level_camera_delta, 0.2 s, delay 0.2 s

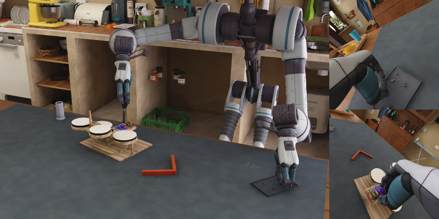R -173 593 1642, 2 100 0, -10 0 -99, 24, tips 22 36 153, 33 78 154, 9 83 153. L 427 758 1198, -3 100 -3, -4 3 100, 0, tips 24 -45 133, 27 -72 135, 8 -54 93. Base. Camera 1547, 0 37 93, 100 0 0

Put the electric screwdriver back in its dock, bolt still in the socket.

R500499501501500500485t500528490i499494498m500484494 L500500500t500500500i500501500m500499500 B500500500
